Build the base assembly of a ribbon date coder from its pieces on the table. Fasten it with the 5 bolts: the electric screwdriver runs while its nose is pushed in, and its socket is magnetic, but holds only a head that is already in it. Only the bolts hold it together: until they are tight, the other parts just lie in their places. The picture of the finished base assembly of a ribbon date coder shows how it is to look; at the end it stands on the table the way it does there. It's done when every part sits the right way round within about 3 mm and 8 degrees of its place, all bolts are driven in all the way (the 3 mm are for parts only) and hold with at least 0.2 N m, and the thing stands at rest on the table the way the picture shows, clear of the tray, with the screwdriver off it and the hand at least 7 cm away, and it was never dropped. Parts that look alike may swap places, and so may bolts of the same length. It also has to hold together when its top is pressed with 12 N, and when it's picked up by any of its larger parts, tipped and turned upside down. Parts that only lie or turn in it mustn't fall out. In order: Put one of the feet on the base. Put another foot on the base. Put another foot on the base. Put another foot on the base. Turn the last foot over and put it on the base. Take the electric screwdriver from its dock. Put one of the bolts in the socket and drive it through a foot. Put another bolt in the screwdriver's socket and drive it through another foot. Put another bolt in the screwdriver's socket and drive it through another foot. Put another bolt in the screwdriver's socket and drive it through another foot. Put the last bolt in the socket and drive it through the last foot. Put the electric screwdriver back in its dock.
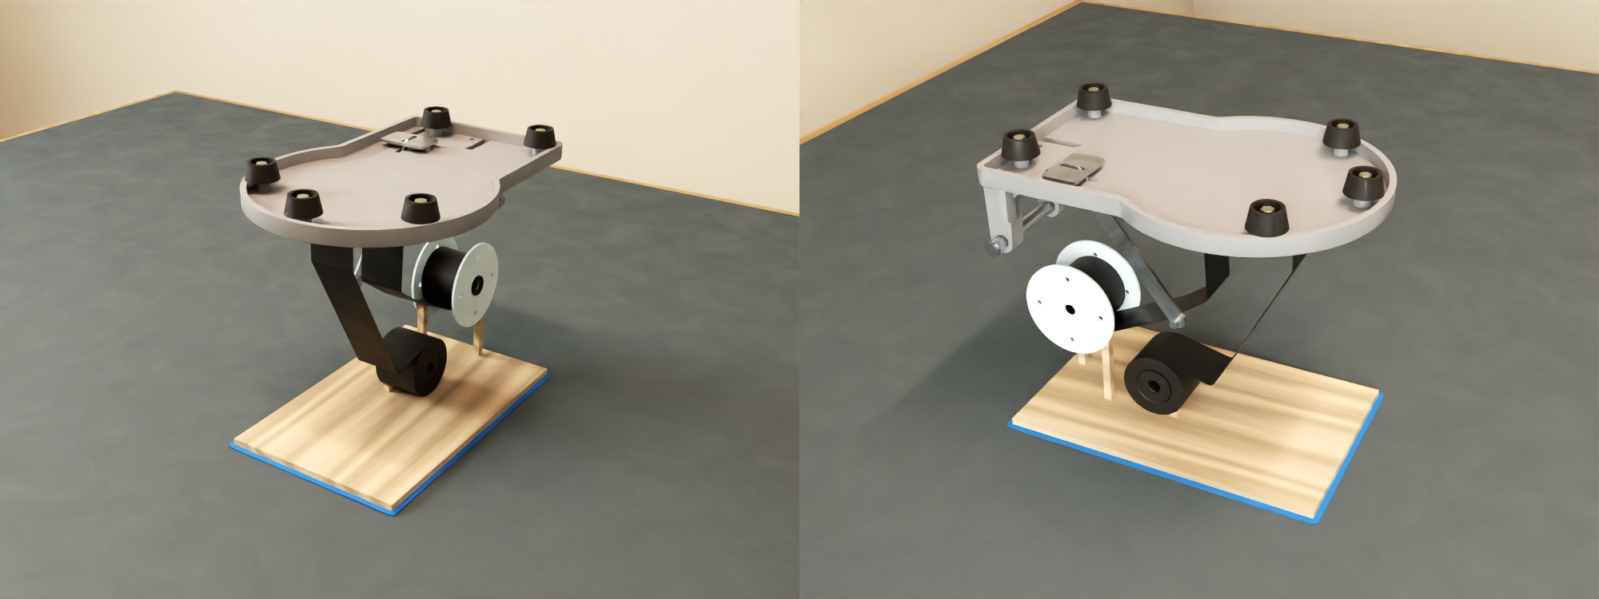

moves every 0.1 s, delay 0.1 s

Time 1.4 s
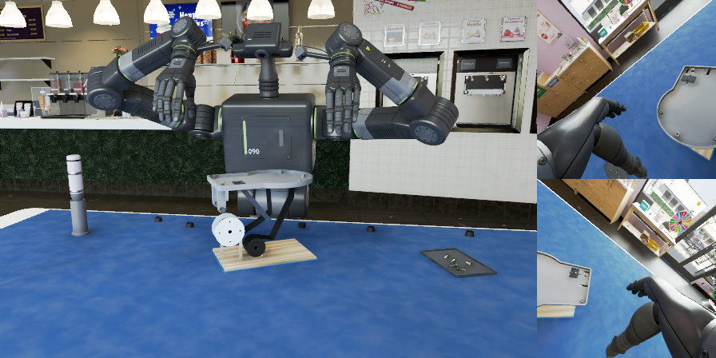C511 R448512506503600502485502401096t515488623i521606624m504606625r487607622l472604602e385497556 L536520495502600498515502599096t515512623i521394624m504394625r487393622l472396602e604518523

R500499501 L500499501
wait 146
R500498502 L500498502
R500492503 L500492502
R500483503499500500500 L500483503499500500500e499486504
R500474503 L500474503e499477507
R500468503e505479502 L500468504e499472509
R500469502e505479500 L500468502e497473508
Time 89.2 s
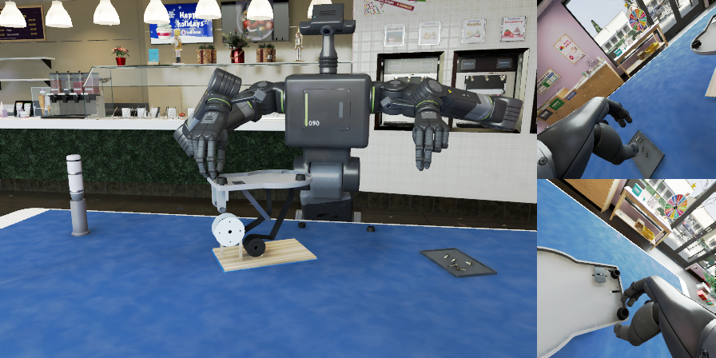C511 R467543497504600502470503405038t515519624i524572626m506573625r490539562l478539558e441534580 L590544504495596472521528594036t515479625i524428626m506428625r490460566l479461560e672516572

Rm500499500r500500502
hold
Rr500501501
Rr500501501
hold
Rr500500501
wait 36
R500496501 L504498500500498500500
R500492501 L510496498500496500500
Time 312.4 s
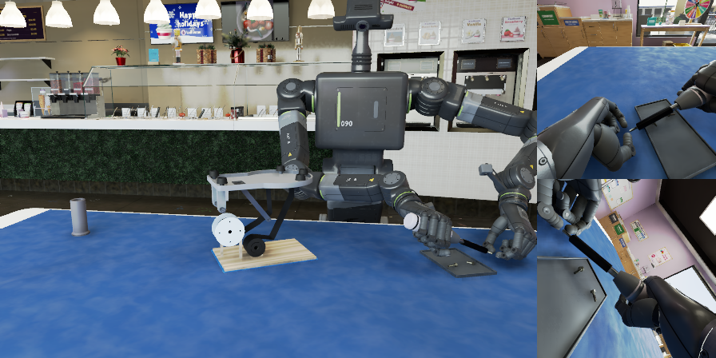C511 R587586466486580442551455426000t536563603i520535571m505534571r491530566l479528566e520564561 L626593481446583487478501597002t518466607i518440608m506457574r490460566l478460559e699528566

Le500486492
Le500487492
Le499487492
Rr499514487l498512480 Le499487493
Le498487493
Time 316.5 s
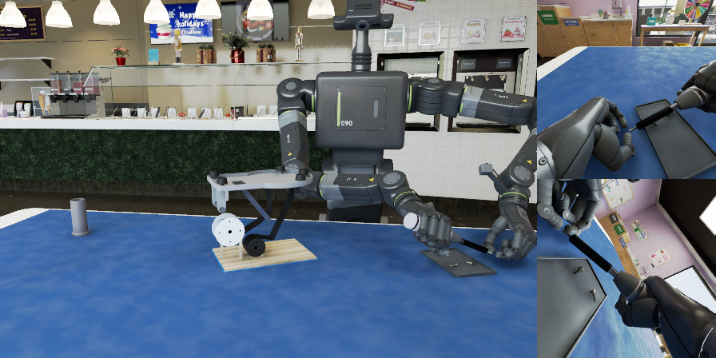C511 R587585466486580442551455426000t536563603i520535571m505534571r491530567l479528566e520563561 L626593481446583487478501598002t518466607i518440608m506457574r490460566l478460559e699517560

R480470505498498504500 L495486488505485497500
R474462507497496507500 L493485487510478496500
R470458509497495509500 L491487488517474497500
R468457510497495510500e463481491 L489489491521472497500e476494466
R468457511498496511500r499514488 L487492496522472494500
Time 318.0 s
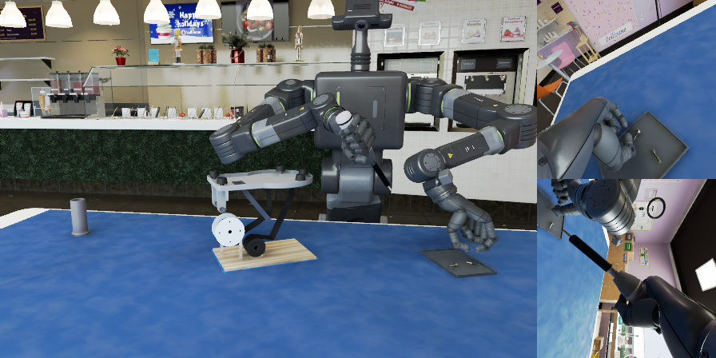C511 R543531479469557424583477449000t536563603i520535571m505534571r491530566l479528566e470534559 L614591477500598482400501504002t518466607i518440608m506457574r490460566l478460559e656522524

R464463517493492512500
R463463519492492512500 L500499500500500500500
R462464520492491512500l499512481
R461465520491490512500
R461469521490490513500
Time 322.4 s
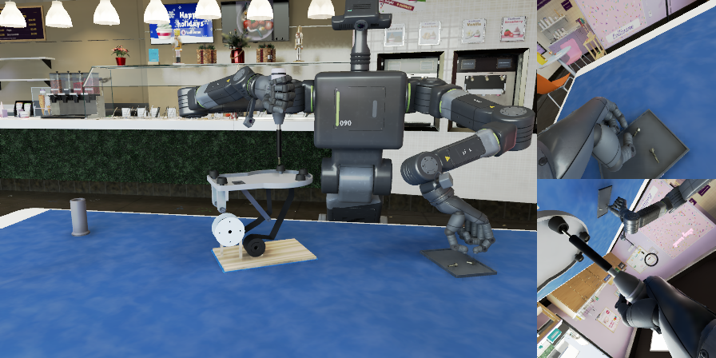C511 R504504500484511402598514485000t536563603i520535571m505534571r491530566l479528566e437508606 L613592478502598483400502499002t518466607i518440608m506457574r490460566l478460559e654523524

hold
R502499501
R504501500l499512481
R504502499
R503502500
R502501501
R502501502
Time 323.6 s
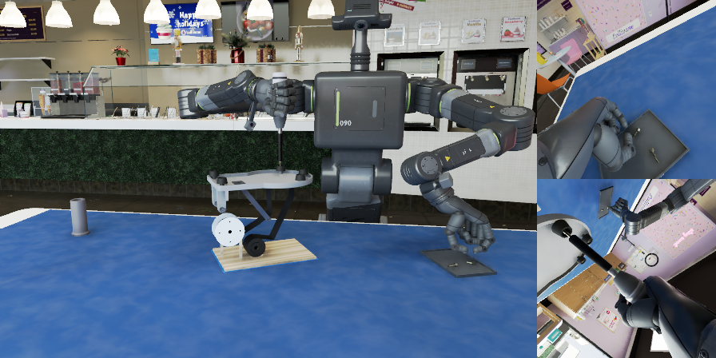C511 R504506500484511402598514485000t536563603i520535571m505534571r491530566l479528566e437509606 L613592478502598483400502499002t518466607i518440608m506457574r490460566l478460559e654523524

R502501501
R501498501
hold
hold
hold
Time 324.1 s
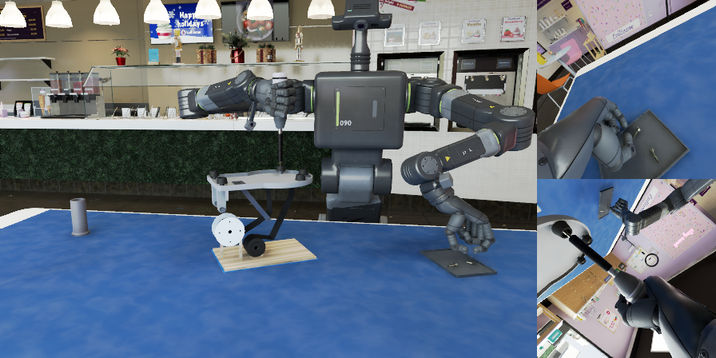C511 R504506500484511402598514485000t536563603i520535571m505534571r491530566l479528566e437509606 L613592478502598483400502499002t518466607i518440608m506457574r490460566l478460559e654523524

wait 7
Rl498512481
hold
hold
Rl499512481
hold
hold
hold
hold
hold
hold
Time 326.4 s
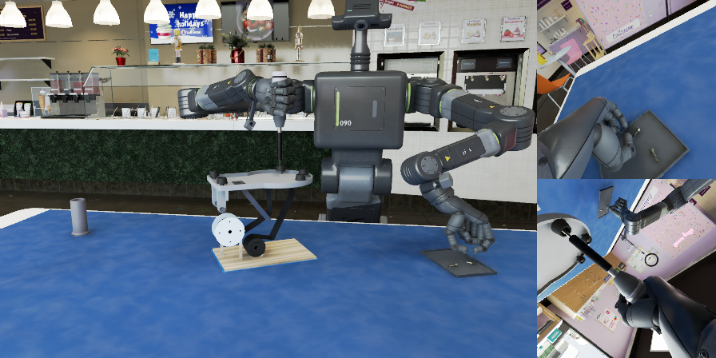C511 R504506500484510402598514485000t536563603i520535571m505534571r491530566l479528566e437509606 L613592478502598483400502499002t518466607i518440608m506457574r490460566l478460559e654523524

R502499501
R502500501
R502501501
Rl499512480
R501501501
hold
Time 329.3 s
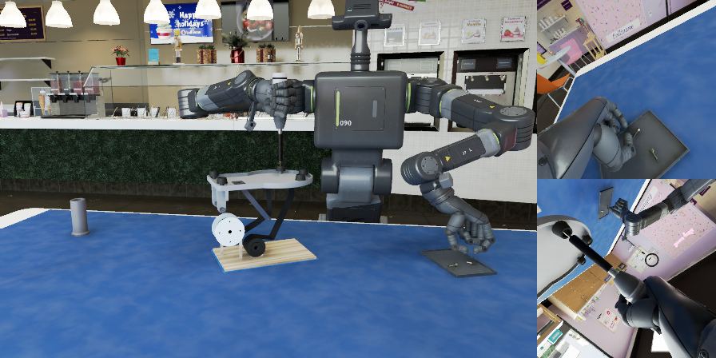C511 R504506500484511402598514485000t536563603i519535571m505534571r491530566l479528566e437509606 L613592478502598483400502499002t518466607i518440608m506457574r490460566l478460559e654523524

R502496501l499513480
hold
R502498500
R501499500
R501500501
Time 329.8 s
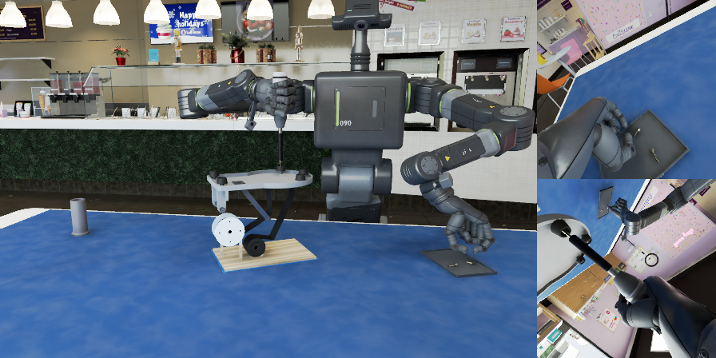C511 R505506500484511402598514485000t536563603i520535571m505534571r491530566l479528566e437509606 L613592478502598483400502499002t518466607i518440608m506457574r490460566l478460559e654523524

R501501502
R502501502
hold
hold
hold
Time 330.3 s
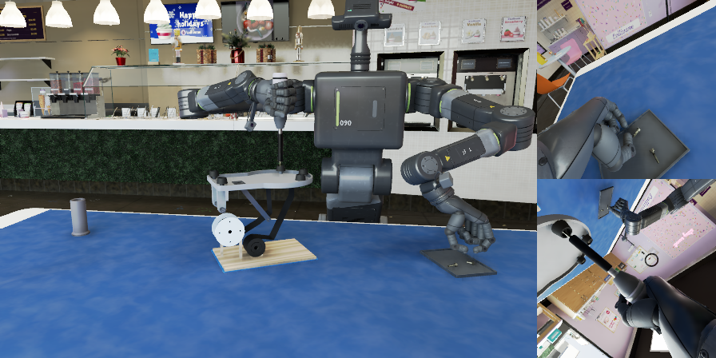C511 R505506500484510402598514485000t536563603i520535571m505534571r491530566l479528566e437509606 L613592478502598483400502499002t518466607i518440608m506457574r490460566l478460559e654523524

hold
hold
hold
hold
hold
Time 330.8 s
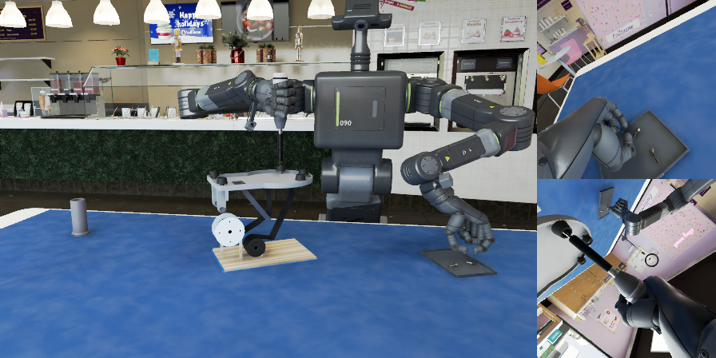C511 R505506500484511402598514485000t536563603i520535571m505534571r491530566l479528566e437509606 L613592478502598483400502499002t518466607i518440608m506457574r490460566l478460559e654523524

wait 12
Rl499512481
R501499501
R501497502
R501496502
hold
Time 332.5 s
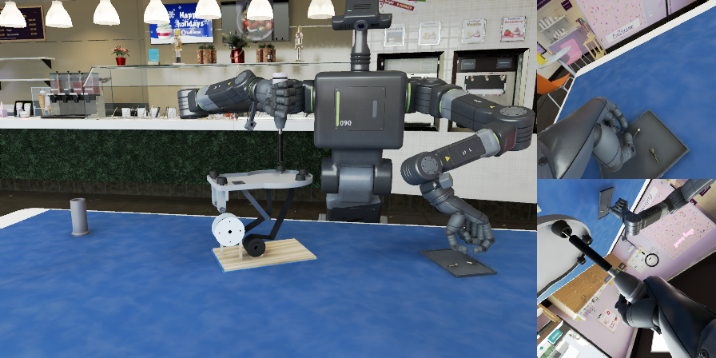C511 R505506500484511402598514485000t536563603i520535571m505534571r491530566l479528566e437509606 L613592478502598483400502499002t518466607i518440608m506457574r490460566l478460559e654523524

hold
R502498501
R502499501
R502500501
R502500501
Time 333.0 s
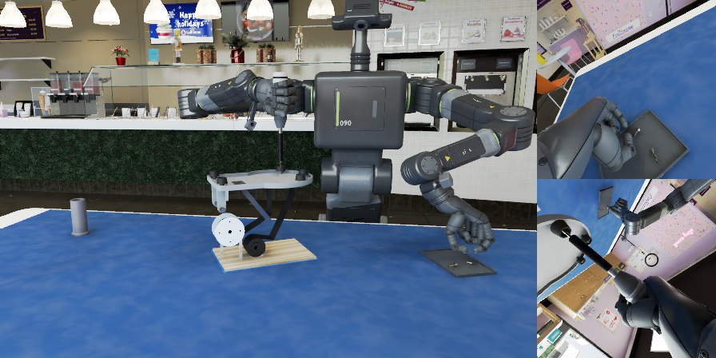C511 R505506500484511402598514485000t536563603i520535571m505534571r491530566l479528566e437509606 L613592478502598483400502499002t518466607i518440608m506457574r490460566l478460559e654523524

R501500501
R501500501
hold
hold
hold
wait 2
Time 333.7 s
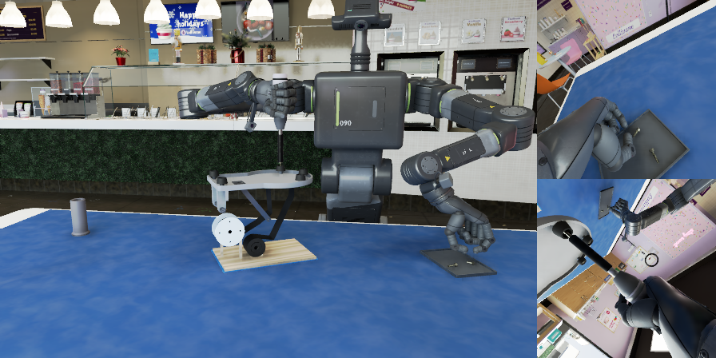C511 R505507500484511402598514485000t536563603i520535571m505534571r491530566l479528566e437509606 L613592478502598483400502499002t518466607i518440608m506457574r490460566l478460559e654523524

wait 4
R501500502
R501501501
R502502501
R502501500
R502501500r498514489
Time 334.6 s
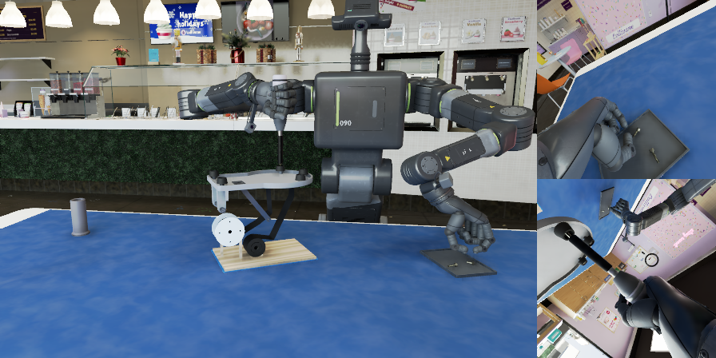C511 R505508500484510402598514485000t536563603i520535571m505534571r491530566l479528566e437509606 L613592478502598483400502499002t518466607i518440608m506457574r490460566l478460559e654523524

R502501501
R502501501
R502500501
R501501501
R501501501
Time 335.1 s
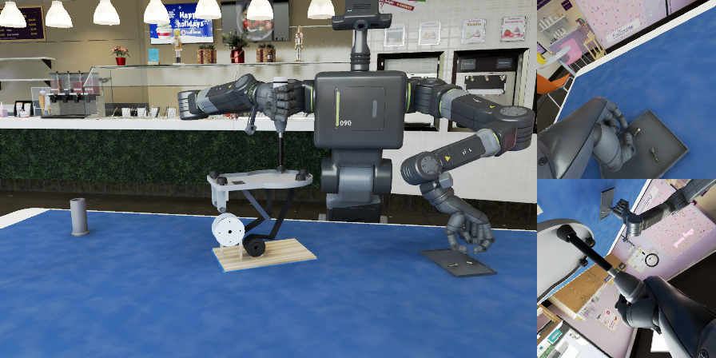C511 R505509499484511402598514485000t536563603i520535571m505534571r491530566l479528566e437510606 L613592478502598483400502499002t518466607i518440608m506457574r490460566l478460559e654523524

R501498501r498514488
hold
hold
hold
hold
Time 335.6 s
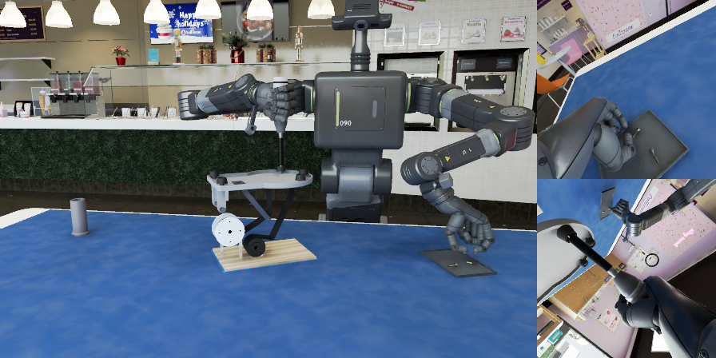C511 R505509499484511402598514485000t536563603i520535571m505534571r491530566l479528566e437510606 L613592478502598483400502499002t518466607i518440608m506457574r490460566l478460559e654523524

hold
hold
Rm501509486
hold
hold
Rm500509486
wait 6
Rm499509486
hold
hold
hold
Rr499514488
hold
R502499501m500509486
hold
R503499500
hold
R503499500r498514488
hold
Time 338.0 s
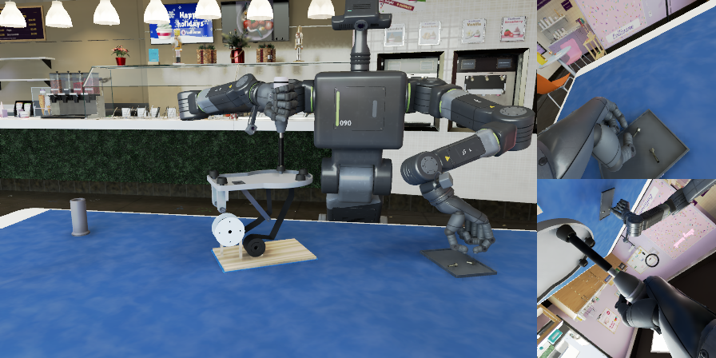C511 R505509499484511402598514485000t536563603i520535571m505534571r491530566l479528566e437510605 L613592478502598483400502499002t518466607i518440608m506457574r490460566l478460559e654523524

hold
R501499501
hold
R500499502
R500499502
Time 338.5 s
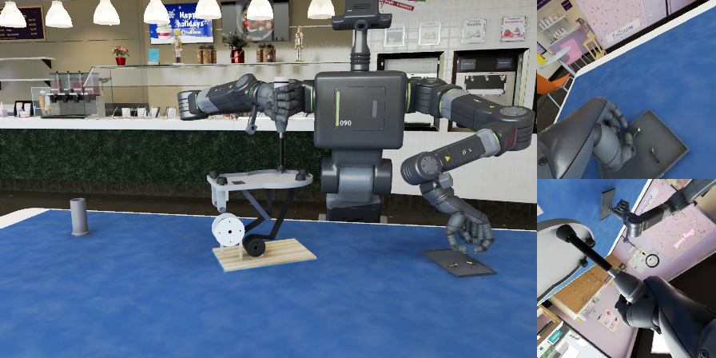C511 R505509499484511402598515485000t536563603i520535571m505534571r491530566l479528566e437510605 L613592478502598483400502499002t518466607i518440608m506457574r490460566l478460559e654523524

R500499502
R500499502
R500499502
R500499503
hold
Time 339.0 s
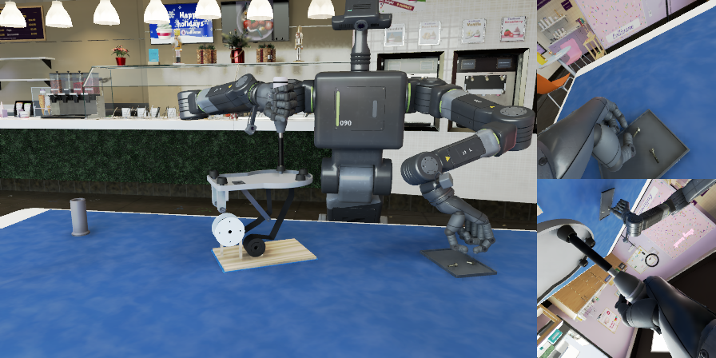C511 R505509499484511402598514485000t536563603i520535571m505534571r491530566l479528566e437510606 L613592478502598483400502499002t518466607i518440608m506457574r490460566l478460559e654523524

hold
R502499501
R502499500
hold
hold
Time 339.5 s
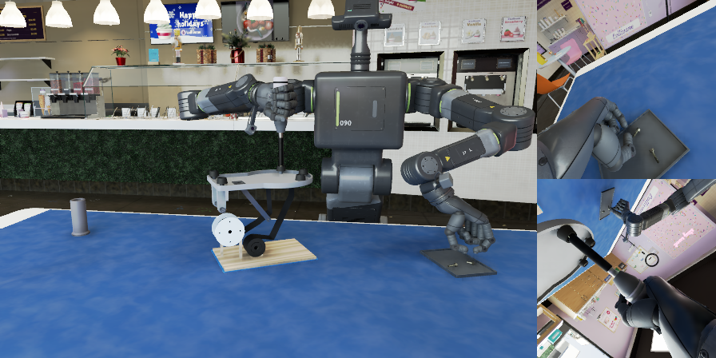C511 R505509499484511402598514485000t536563603i520535571m505534571r491530566l479528566e437510606 L613592478502598483400502499002t518466607i518440608m506457574r490460566l478460559e654523524

R502499501
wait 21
R502498501
hold
R502498500
hold
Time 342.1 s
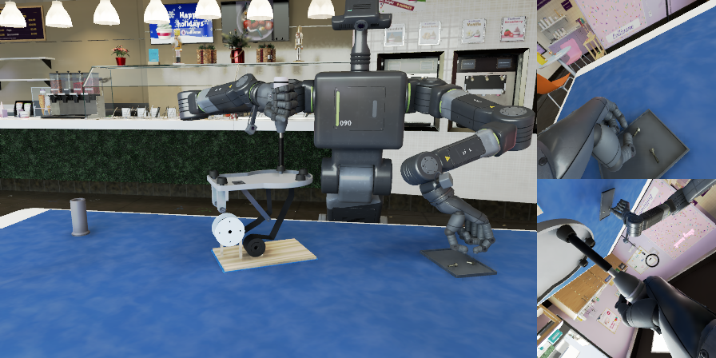C511 R505509499484511402598514485000t536563603i520535571m505534571r491530566l479528566e437510605 L613592478502598483400502499002t518466607i518440608m506457574r490460566l478460559e654523524

R503498501
hold
R502498501
hold
R500499501
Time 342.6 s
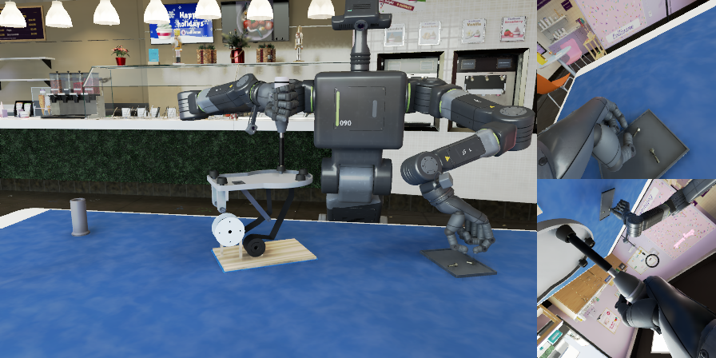C511 R506509499484511402598515485000t536563603i520535571m505534571r491530566l479528566e437510605 L613592478502598483400502499002t518466607i518440608m506457574r490460566l478460559e654523524

Rm501509486
R500499502
R500498502
R500498502
Rm500509486
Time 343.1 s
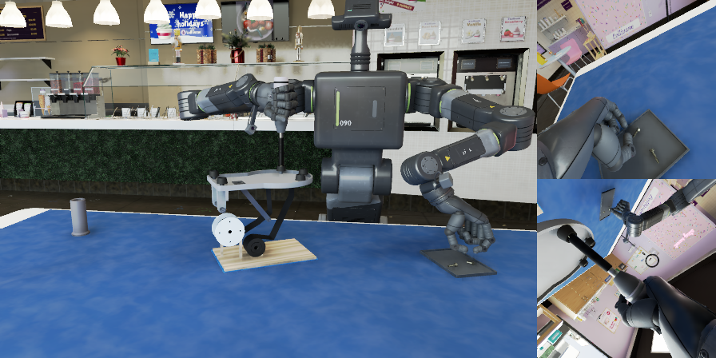C511 R505509499484511402598514485000t536563603i520535571m506534571r491530566l479528566e437510605 L613592478502598483400502499002t518466607i518440608m506457574r490460566l478460559e654523524

R500498502
hold
hold
R502499500
R503499500m499509486
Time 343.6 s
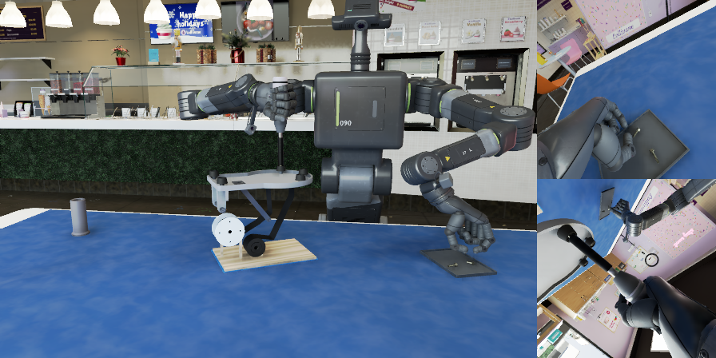C511 R505509500484510402598514485000t536563603i520535571m506534571r491530566l479528566e437510606 L613592478502598483400502499002t518466607i518440608m506457574r490460566l478460559e654523524

hold
R502499501
R502499501
hold
hold
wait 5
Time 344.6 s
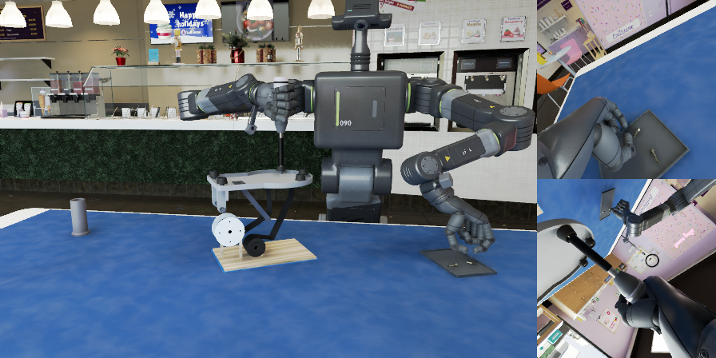C511 R505509499484511402598514485000t536563603i520535571m505534571r491530566l479528566e437510605 L613592478502598483400502499002t518466607i518440608m506457574r490460566l478460559e654523524

Rm500509486
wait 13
R502498500
hold
R503498501
hold
hold
R502499500m501509486
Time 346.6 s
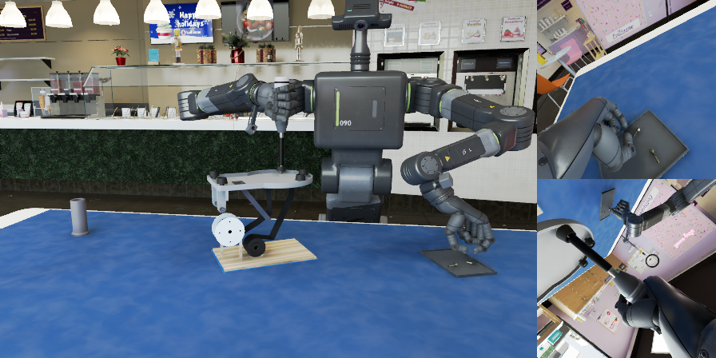C511 R506509499484511402598515485000t536563603i520535571m505534571r491530566l479528566e437510605 L613592478502598483400502499002t518466607i518440608m506457574r490460566l478460559e654523524

R501499500i501510484
R500499501
hold
R500499501
R500499502
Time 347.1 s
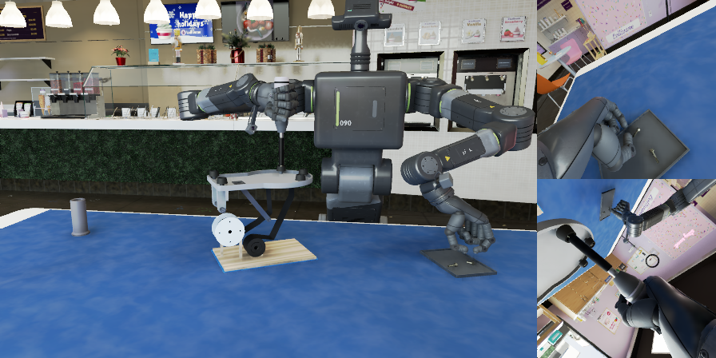C511 R505509499484511402598515486000t536563603i519535571m506534571r491530566l479528566e437510605 L613592478502598483400502499002t518466607i518440608m506457574r490460566l478460559e654523524

R499499502m500509487
hold
hold
R500499501
Rm499509486
R501499501
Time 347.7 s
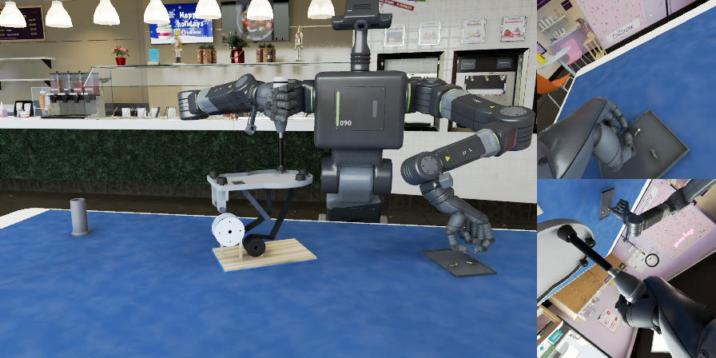C511 R505509499484511402598514485000t536563603i519535571m506534571r491530566l479528566e437510605 L613592478502598483400502499002t518466607i518440608m506457574r490460566l478460559e654523524

R502498501
R503498501
hold
R502499501i502510483m500509486
hold
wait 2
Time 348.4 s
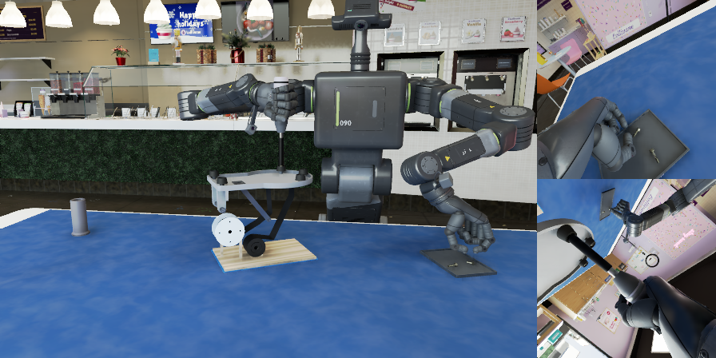C511 R505509499484511402598514485000t536563603i520535571m505534571r491530566l479528566e437510605 L613592478502598483400502499002t518466607i518440608m506457574r490460566l478460559e654523524

hold
hold
hold
hold
Rl498512480
hold
hold
hold
Rl500513481
hold
Rl499512480
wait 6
R501500501m501509486
R501502501
hold
R501501500m500509486
R501502500
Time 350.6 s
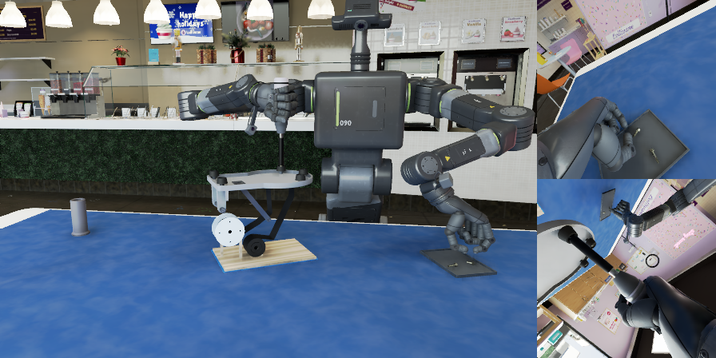C511 R505509499484511402598515485000t536563603i520535571m506534571r491530566l479528566e437510605 L613592478502598483400502499002t518466607i518440608m506457574r490460566l478460559e654523524

hold
R501502500
hold
hold
R500502499
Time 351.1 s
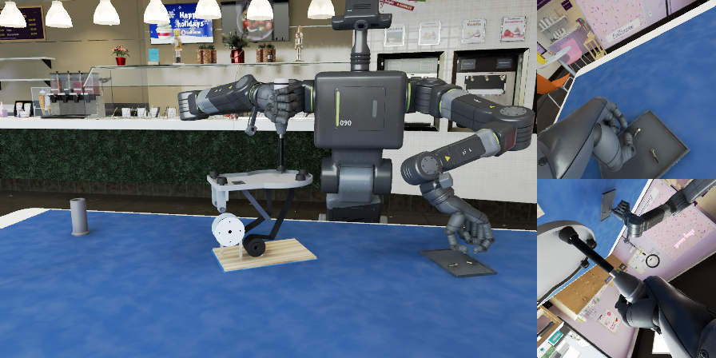C511 R505510499484512402598515486000t536563603i520535571m506534571r491530566l479528566e437510605 L613592478502598483400502499002t518466607i518440608m506457574r490460566l478460559e654523524

hold
Ri502510484l500513480
R501502500
hold
R501502500
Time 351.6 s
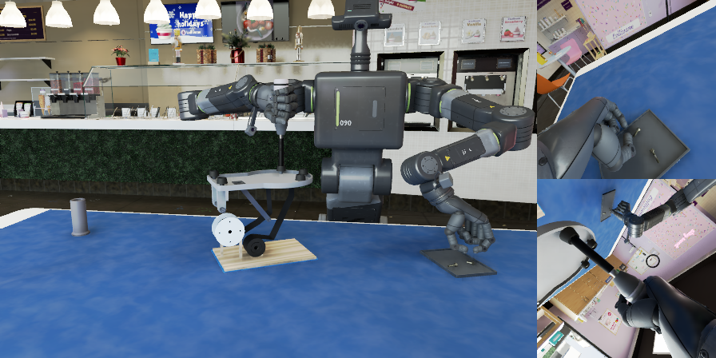C511 R505510499484512402598515486000t536563603i520535571m506534571r491530566l479528566e437510605 L613592478502598483400502499002t518466607i518440608m506457574r490460566l478460559e654523524

Rm499509486
R501502500
hold
R500502500l499512480
R500502500
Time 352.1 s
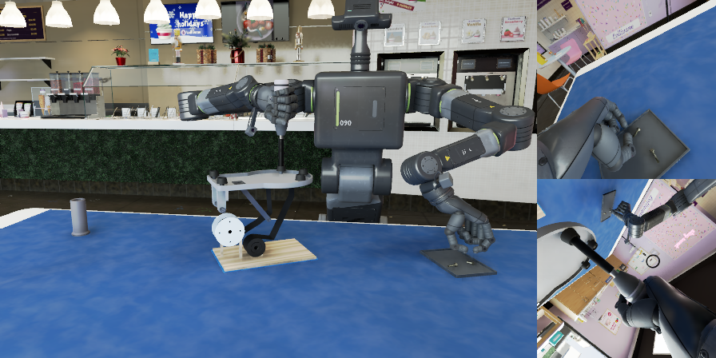C511 R505511499484512402598515486000t536563603i520535571m505534571r491530566l479528566e437511605 L613592478502598483400502499002t518466607i518440608m506457574r490460566l478460559e654523524

hold
R501503500
hold
Rm500509485
Rl499512481
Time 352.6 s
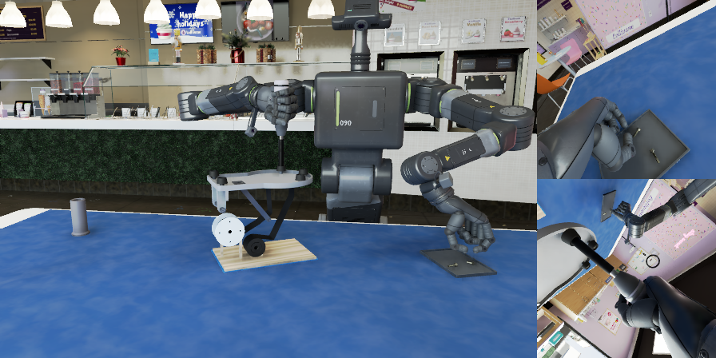C511 R505511499484512402598515486000t536563603i520535571m505534571r491530566l479528566e437511605 L613592478502598483400502499002t518466607i518440608m506457574r490460566l478460559e654523524

hold
hold
R500503500
hold
hold
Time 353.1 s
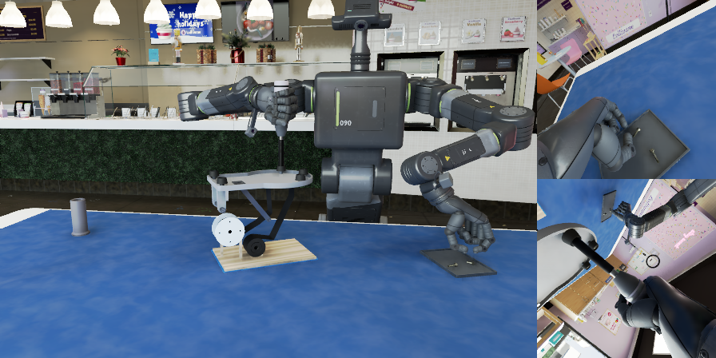C511 R505511499484512402598515486000t536563603i520535571m505534571r491530566l479528566e437511605 L613592478502598483400502499002t518466607i518440608m506457574r490460566l478460559e654523524

hold
hold
Rm501509486
hold
hold
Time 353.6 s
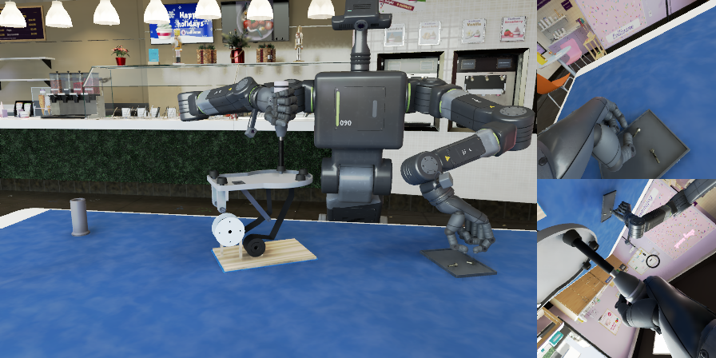C511 R505511499484512402598515486000t536563603i520535571m505534571r491530566l479528566e437511605 L613592478502598483400502499002t518466607i518440608m506457574r490460566l478460559e654523524

R500502499
hold
R501503500m500509486
hold
hold
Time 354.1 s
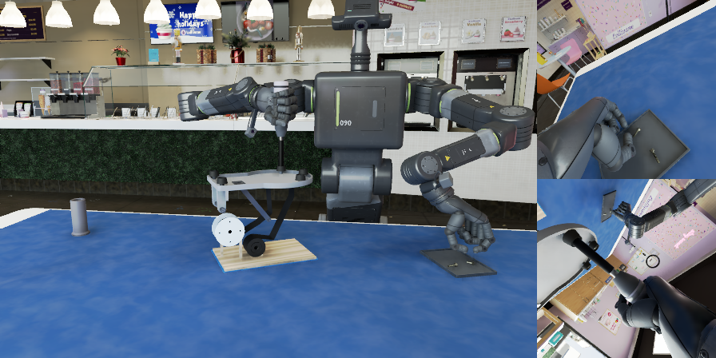C511 R505511499484512402598515486000t536563603i520535571m506534571r491530566l479528566e437511605 L613592478502598483400502499002t518466607i518440608m506457574r490460566l478460559e654523524

hold
hold
Ri501510483e503521499
hold
hold
Rm500509486
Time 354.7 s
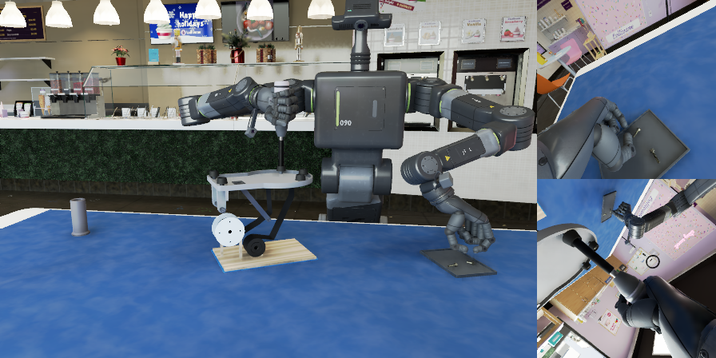C511 R506511499484512402598515486000t536563603i519535571m506534571r491530566l479528566e438515604 L613592478502598483400502499002t518466607i518440608m506457574r490460566l478460559e654523524

hold
hold
Rl498512480
hold
hold
Rl499512480
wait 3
Ri502510483
hold
Rl500512480
R500502500m499509486
R500500500
R501498501
R501496501
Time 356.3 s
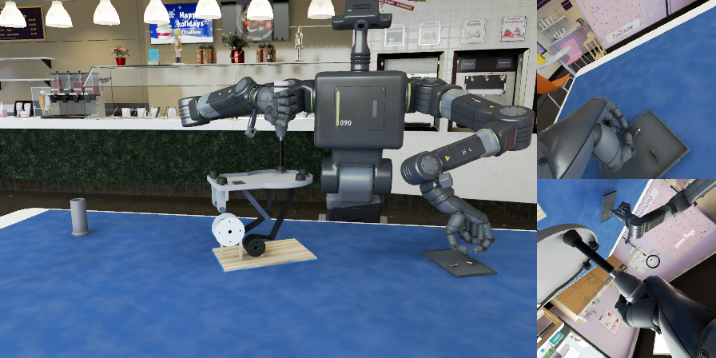C511 R505511499484512402598515486000t536563603i520535571m505534571r491530566l479528566e438515604 L613592478502598483400502499002t518466607i518440608m506457574r490460566l478460559e654523524

R501495502m500509486
R501495502
R501495502
R501494502
R501492501
